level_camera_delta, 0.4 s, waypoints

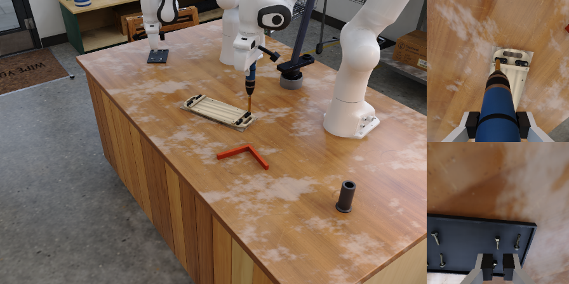R -313 884 1974, 2 100 0, -9 0 100, 10. L 124 702 1366, 2 100 -1, -46 0 -89, 37. Camera 917, -1 60 80, 100 2 0

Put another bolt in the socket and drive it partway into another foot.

R500500500 L501500502500500500463
